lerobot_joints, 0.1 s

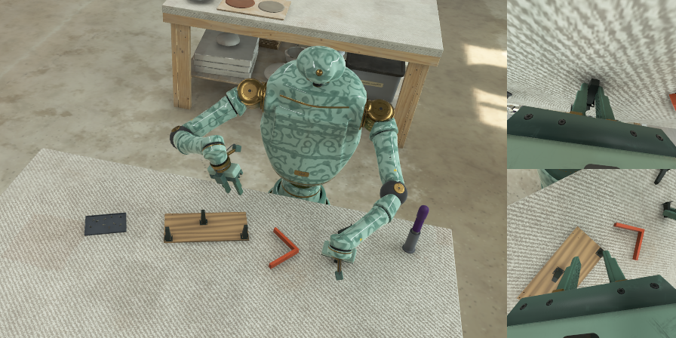R joints 55 49 -31 118 142 -137 124, 425 -219 175, -11 35 -93, 29 91 31, 42. L joints 76 22 -78 60 140 -139 -93, 493 187 20, -54 5 -84, -9 -100 0, 15. Torso joints 255. Base. Camera 1770 53 1441, -75 -12 -65, -21 98 7
{"right_j1.pos": 55.2, "right_j2.pos": 48.6, "right_j3.pos": -31.2, "right_j4.pos": 117.8, "right_j5.pos": 142.1, "right_j6.pos": -136.7, "right_j7.pos": 123.9, "right_grip.pos": 38, "left_j1.pos": 76.3, "left_j2.pos": 21.6, "left_j3.pos": -78.0, "left_j4.pos": 60.4, "left_j5.pos": 139.7, "left_j6.pos": -138.6, "left_j7.pos": -92.6, "left_grip.pos": 14, "t1.pos": 255.3, "forward.pos": 0.0, "left.pos": 0.0, "turn_left.pos": 0.0}

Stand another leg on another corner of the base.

{"right_j1.pos": 55.1, "right_j2.pos": 48.6, "right_j3.pos": -31.2, "right_j4.pos": 117.8, "right_j5.pos": 142.1, "right_j6.pos": -136.7, "right_j7.pos": 123.9, "right_grip.pos": 38, "left_j1.pos": 78.8, "left_j2.pos": 22.6, "left_j3.pos": -79.6, "left_j4.pos": 63.1, "left_j5.pos": 143.7, "left_j6.pos": -139.7, "left_j7.pos": -89.5, "left_grip.pos": 0, "t1.pos": 255.3, "forward.pos": 0.0, "left.pos": 0.0, "turn_left.pos": 0.0}
